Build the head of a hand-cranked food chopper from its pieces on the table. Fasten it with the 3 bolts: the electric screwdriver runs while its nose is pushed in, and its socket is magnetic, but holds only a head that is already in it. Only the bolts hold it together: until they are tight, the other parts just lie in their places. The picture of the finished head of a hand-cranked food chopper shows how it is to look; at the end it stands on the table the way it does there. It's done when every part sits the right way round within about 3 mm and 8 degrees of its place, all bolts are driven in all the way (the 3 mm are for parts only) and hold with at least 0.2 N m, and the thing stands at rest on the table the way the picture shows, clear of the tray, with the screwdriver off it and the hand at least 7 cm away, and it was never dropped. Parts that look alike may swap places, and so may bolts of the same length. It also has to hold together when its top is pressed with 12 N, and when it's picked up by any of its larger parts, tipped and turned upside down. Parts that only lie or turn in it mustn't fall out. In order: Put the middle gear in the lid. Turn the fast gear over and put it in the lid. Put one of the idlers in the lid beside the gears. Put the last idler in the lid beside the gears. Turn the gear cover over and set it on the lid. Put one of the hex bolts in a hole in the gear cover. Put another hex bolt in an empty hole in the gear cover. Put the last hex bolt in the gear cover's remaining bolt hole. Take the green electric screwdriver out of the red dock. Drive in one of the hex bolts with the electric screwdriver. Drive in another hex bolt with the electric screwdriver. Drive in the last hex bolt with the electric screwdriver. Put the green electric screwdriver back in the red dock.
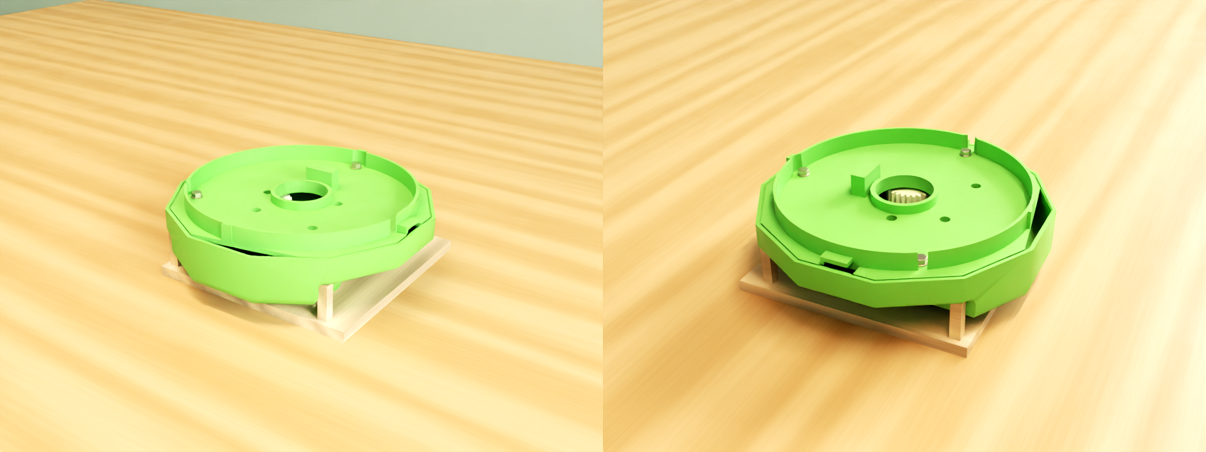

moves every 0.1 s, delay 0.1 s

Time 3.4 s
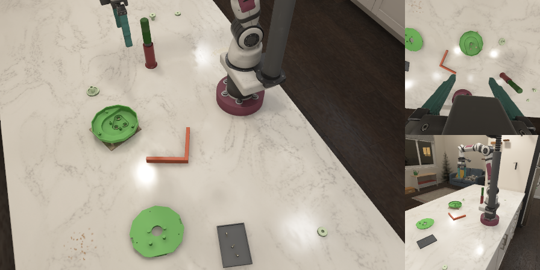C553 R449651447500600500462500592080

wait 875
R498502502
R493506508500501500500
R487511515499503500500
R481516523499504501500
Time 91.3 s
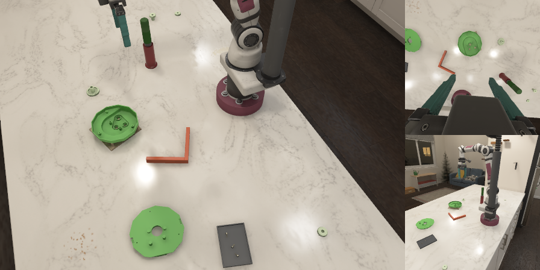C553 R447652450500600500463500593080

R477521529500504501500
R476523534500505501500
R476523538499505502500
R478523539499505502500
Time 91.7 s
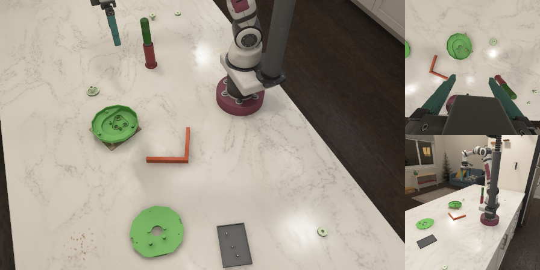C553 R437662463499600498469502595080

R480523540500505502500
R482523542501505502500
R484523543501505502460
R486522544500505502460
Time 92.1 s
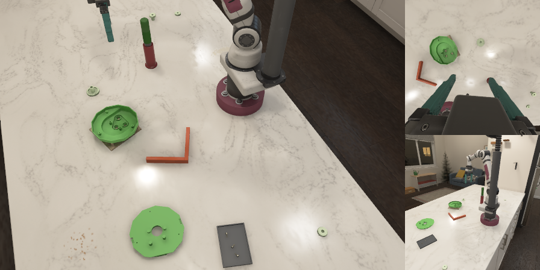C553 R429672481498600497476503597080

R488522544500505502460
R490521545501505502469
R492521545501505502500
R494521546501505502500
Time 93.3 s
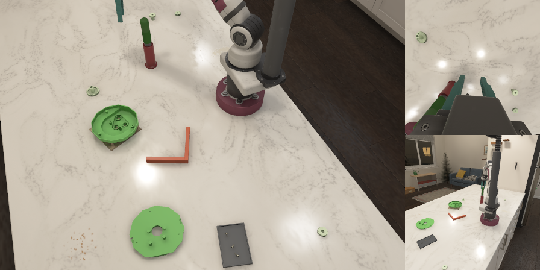C553 R426700541491600497497503600038

R513519546502504501500
R514519545502505501500
R515519545502505502500
R517518544502504502500
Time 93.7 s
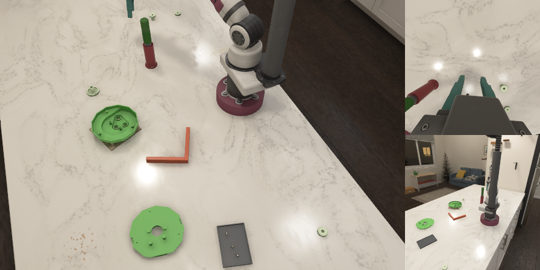C553 R432708560489599498503502600038

R520518543501504501500
R521519543501504501500
R522518542502504501500
R522517539502504501500
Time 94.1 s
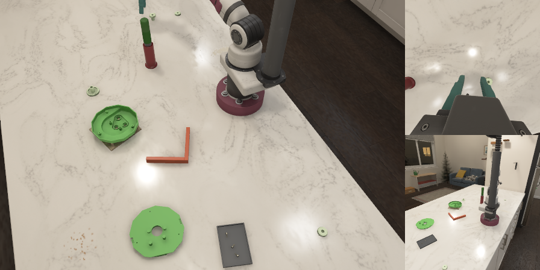C553 R441716578487599499509502600038

R518516531502503501500
R510517518
R504514507
R501507502
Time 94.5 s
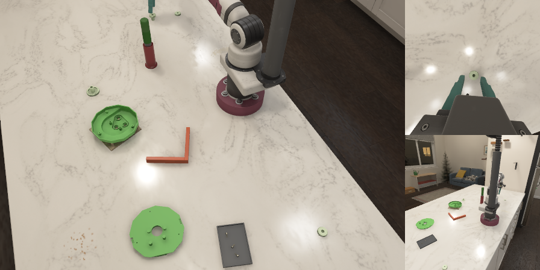C553 R447724589486599501513501599038

R500502501
hold
R499500500
hold
hold
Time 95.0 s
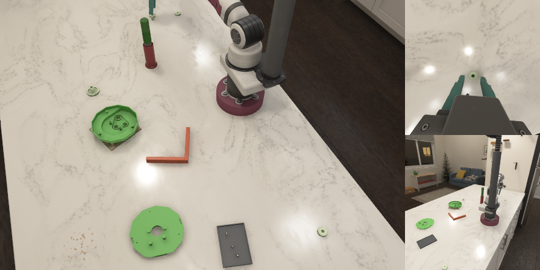C553 R447725589486599502513500599038

hold
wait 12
R500503500500501500500
R500508501
R499511501500502500500
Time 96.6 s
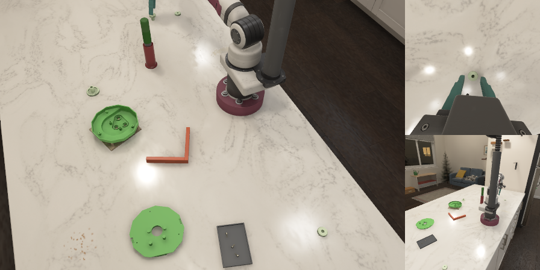C553 R447726589486599502513500599038

R499511501
R500509501
R500507501
R500504500500500500462
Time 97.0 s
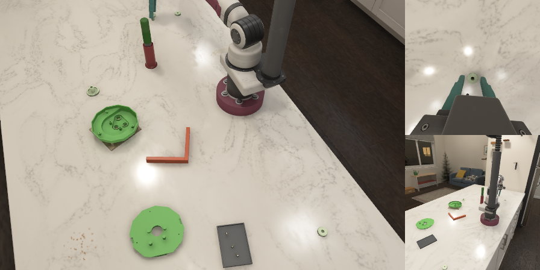C553 R447730590486599502515500599038

R500502500
hold
hold
hold
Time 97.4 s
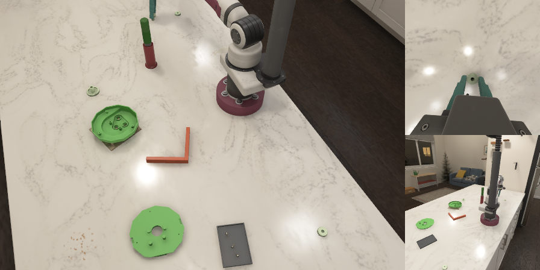C553 R447731590486599502515500599028

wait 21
R500496500
R502487500
R503480499500498500500
R503478499501492499500
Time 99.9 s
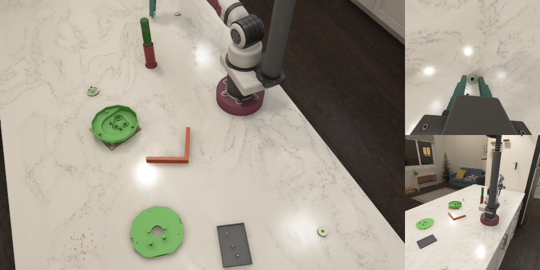C553 R448727590486599502515500599028

R502480499501487498500
R501486500501484497500
R500491499502483497500
R498493497502482498500
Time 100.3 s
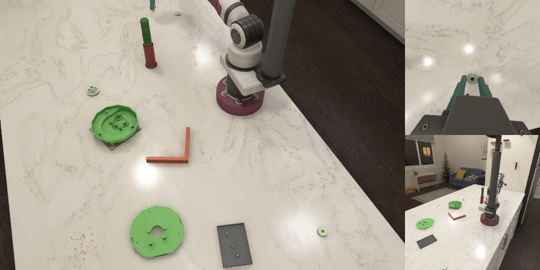C553 R448720590489599502494498600028

R494494493502482498500
R487494485502482498500
R480494477502483498500
R475496468502483498500
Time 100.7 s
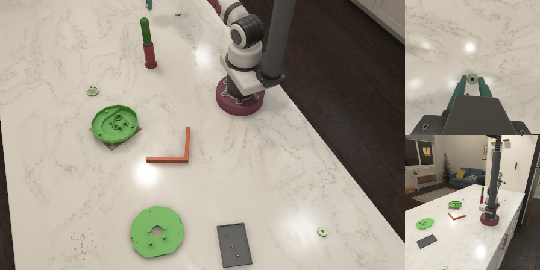C553 R444717585491600502467495594028

R472497462501484498500
R472497459501486499500
R473497458501487499500
R475498456501488499500
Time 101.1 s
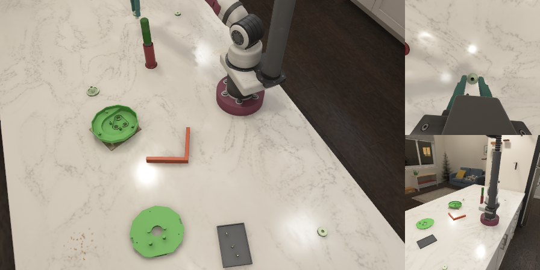C553 R432716569493600504446493584028

R476499455500489499500
R478499455500490499500
R480499454501490499500
R482499453501491499500
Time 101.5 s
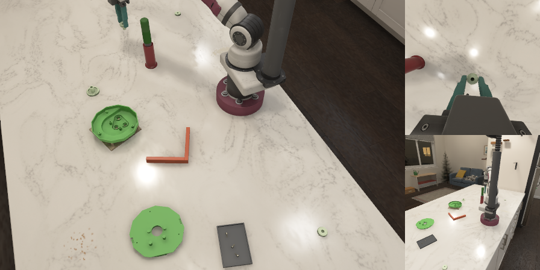C553 R422715549494600505433493574028

R484499452500491499500
R485499452500491500500
R487500451500491500500
R490500451500491499500
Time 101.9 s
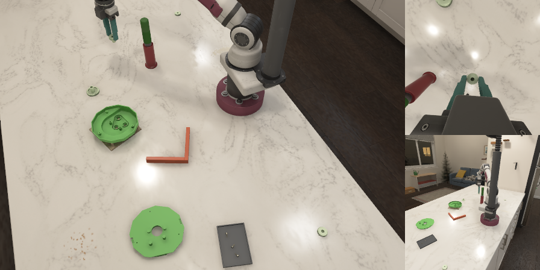C553 R414715528494600506423492564028

R492500451500491499500
R494500450500491499500
R496500450501492499500
R499500450501492499500
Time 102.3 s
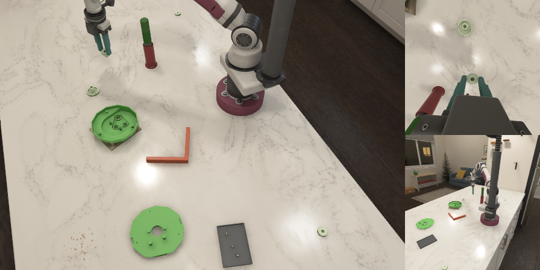C553 R411715506495600507415492552028

R500500449500491499500
R502500449500491499500
R505501450500491499500
R508501451500491499500
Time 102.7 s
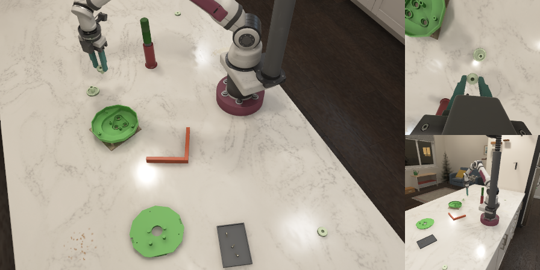C553 R411715484495600509409492540028

R510501451500491499500
R512501451500491499500
R514501452501491499500
R516501452501490499500
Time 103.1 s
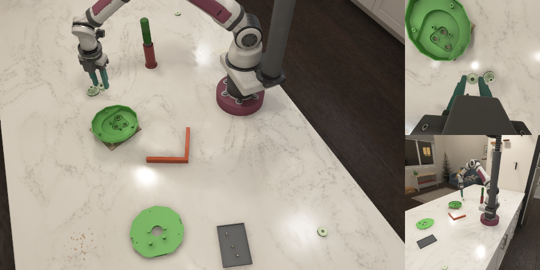C553 R416715463495599510404492527028

R519502453500490499500
R522502454500490499500
R523502456501489498500
R525502457501489498500
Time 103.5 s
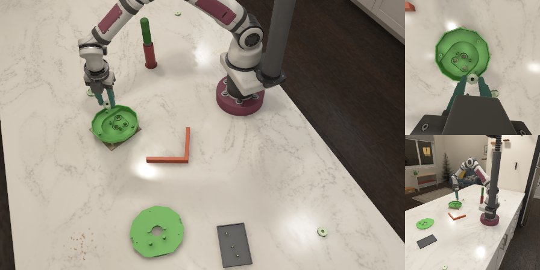C553 R424716442494599511401492512028

R528502458501488499500
R530503460501487499500
R531504462502485498500
R533505464502484498500
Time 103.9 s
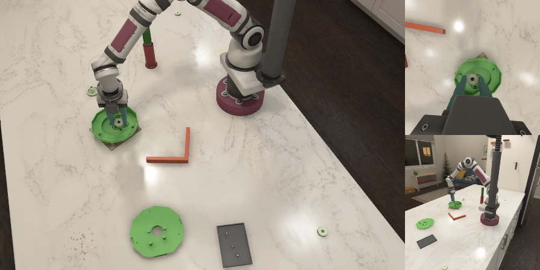C553 R436717424492599513401493492028

R531505469502483498500
R527505475502482498500
R521505481502482498500
R515506488502483499500
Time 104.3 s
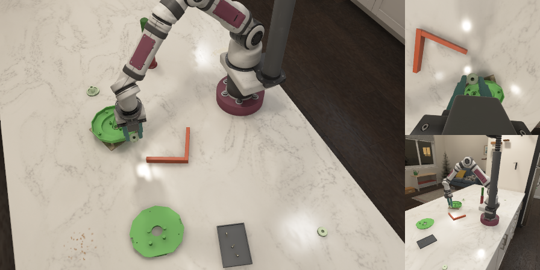C553 R449719412491598515406496466028

R509507493503483499500
R504507497503482499500
R500508499503482499500
R499509500503482499500
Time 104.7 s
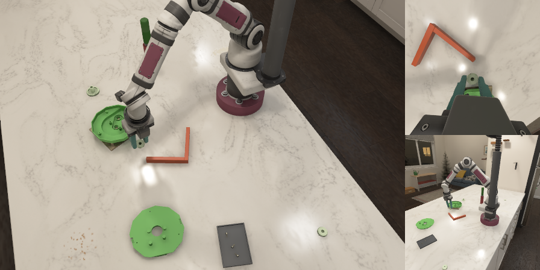C553 R452722409488598516418500442028

R499511500502485500500
R499513500501490500500
R500512500501495500500
hold
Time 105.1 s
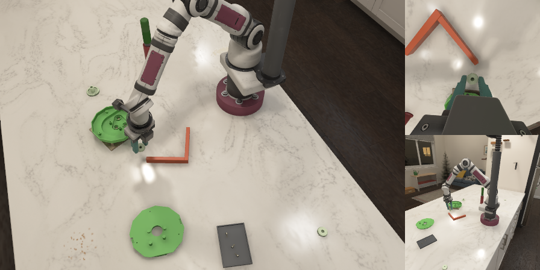C553 R452727409486597517431502428028

R500501500
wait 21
R501501500
R502502498
R503503495
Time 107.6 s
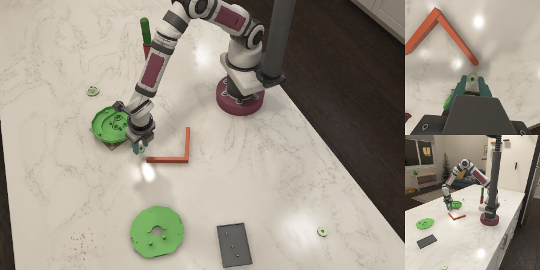C553 R452728409485597517431502427028

R504503494501500500500
R504503495
R502502497
hold
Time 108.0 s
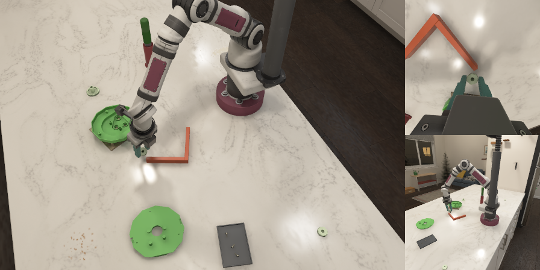C553 R453730407485597518432503427028

R501501499
R502501498
R502501498
hold
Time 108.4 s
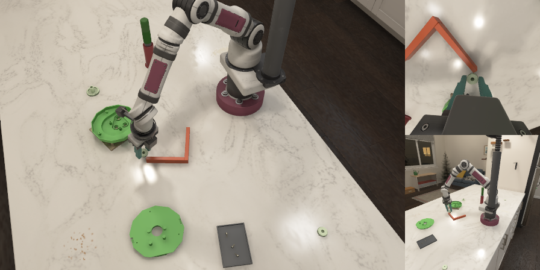C553 R454730406485597518432503427028

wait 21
R500500500
R499499501
R498499502501497499500
R499499502503491498500
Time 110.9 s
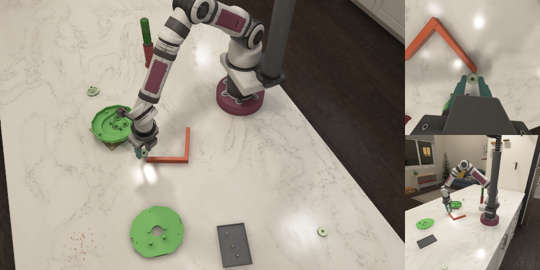C553 R454730406485597518432503427028

R500500500504487497500
R500500500504486496500
R500500500503489497500
hold
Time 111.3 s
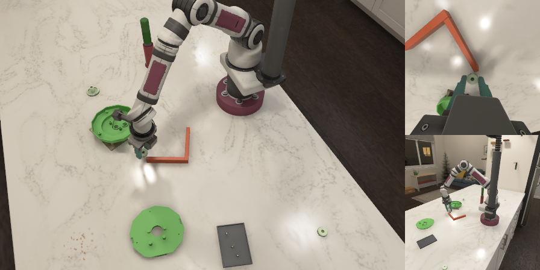C553 R454730406486597521445510417028

hold
R501501499500499500500
R502501498
hold
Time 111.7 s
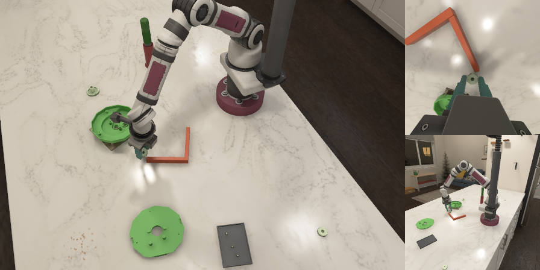C553 R454730406486597521449511414028

hold
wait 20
R500500500
R499500501499501499500
R499499501498506501500
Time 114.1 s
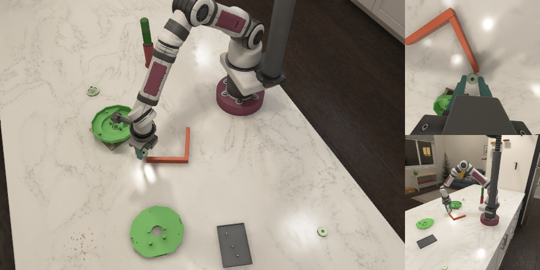C553 R454730406486597521450511414028

R499499501497513504500
R500500500496517505500
R500500500496517505500
R500500500496517505500
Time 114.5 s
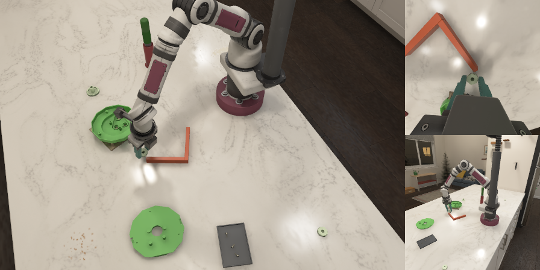C553 R453730406485597519433504426028

R500500500495517505500
R500500500495517505500
R500500500496517504500
R500500500496517504500
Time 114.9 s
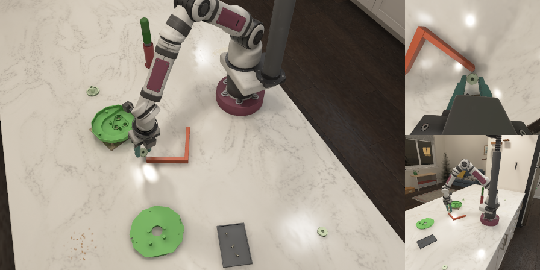C553 R453730406482597516416494445028

R500500501495516504500
R501500500496511503500
hold
R501500499
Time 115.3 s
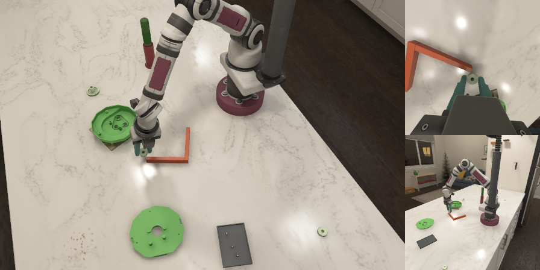C553 R454730406480597514408486463028

R501501498
R501501498
hold
hold
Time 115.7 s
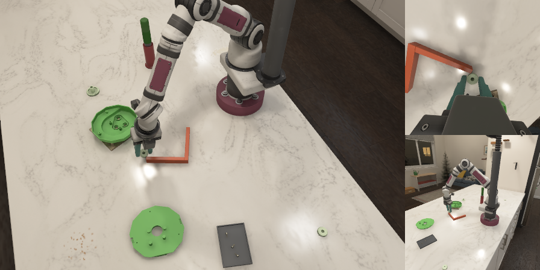C553 R454730406480597515408487463028

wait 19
R499500501
R498499502
R499499502502495498500
R500499501503489497500
R500500500504486496500
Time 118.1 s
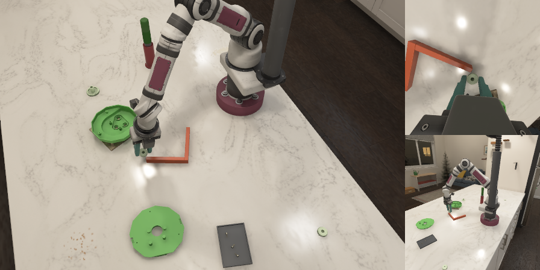C553 R454730406481597515409488460028

R500500500504486496500
R500500500502491498500
hold
R501501499
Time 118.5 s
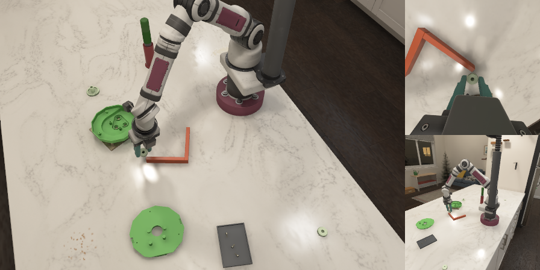C553 R454730406483597516417495444028

R502501498
hold
R501501499
hold
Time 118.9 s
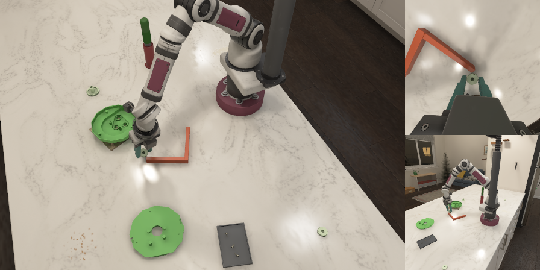C553 R454730406482597516418494443028

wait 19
R500500500
R499499501
R499499501499504501500
R499500501498510503500
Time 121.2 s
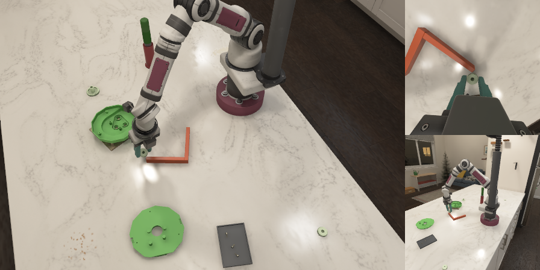C553 R454730406482597516417494444028

R500500500497514504500
R500500500496515504500
R500500500496514504500
R500500500496514504500
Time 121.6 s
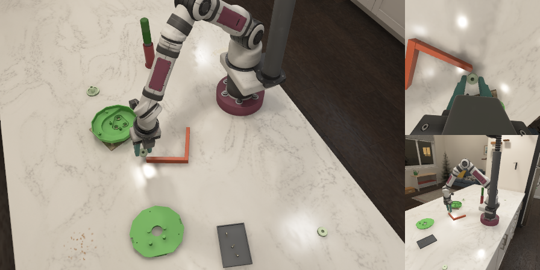C553 R453730407480597515408487463028

R500500500496514503500
R500500500496514503500
R500499500497510503500
hold
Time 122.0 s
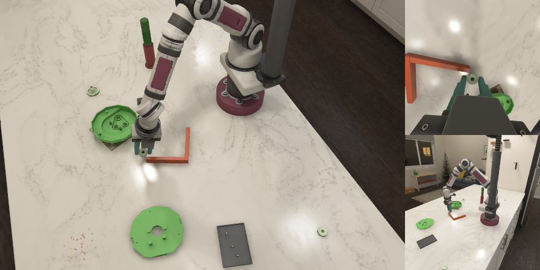C553 R454730407478596514403480483028

R501501499
R502502498
R502501498
hold
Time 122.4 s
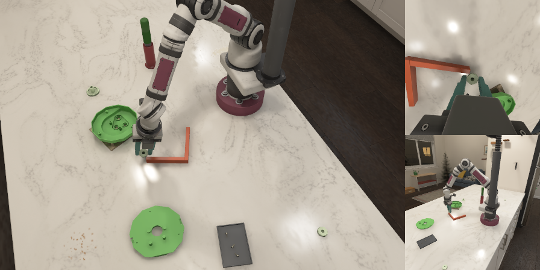C553 R454730406477596514403479485028

hold
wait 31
R498500502
R496499504
R495492506499502500500
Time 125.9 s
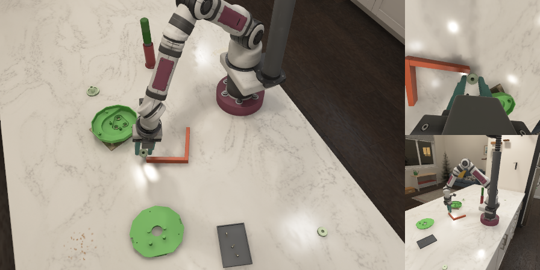C553 R454730406477596513403479485028

R494485508498506500500
R494482510496511500500
R493481512494514500500
R492482513493516500500
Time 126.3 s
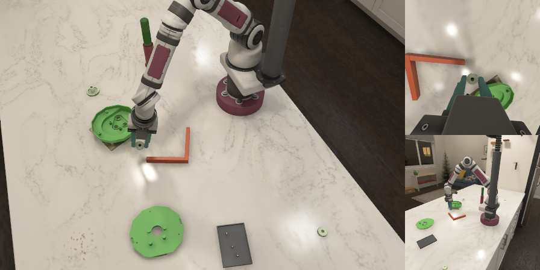C553 R451724410478597511402479497028

R492484513493517500500
R492487513494518500500
R492489513494517499500
R492490513494517499500
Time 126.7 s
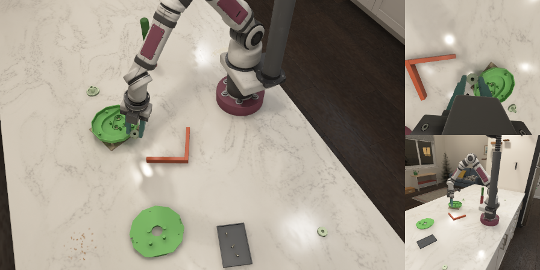C553 R448717416481598506405480524028

R493492513494517499500
R493494513494517499500
R492495514494517499500
R492496514494518498500
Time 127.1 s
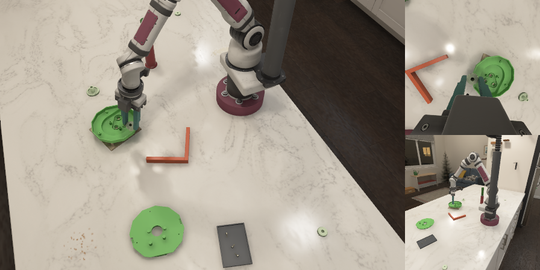C553 R445714422483599500415485550028

R492497513494518498500
R492499513494517498500
R493500513494517497500
R493502513494517497500
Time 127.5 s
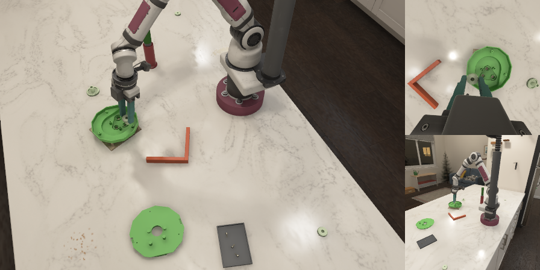C553 R441713427486599495431494572028

R492504513495517497500
R492505513495517497500
R492507513495517497500
R493512513495517497500
